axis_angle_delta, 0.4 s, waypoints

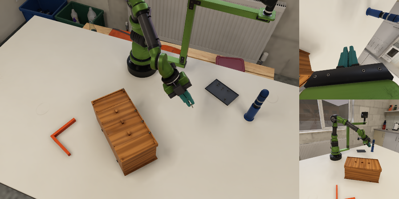R 297 326 221, 3 64 -77, -55 65 52, 6. Camera 871 370 1014, -54 -20 -82, -36 93 1

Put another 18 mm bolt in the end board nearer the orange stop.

position: 5.6 -7.4 0.1; rotation: 0.33 0.63 -0.70 31.2; gripper: 0.0
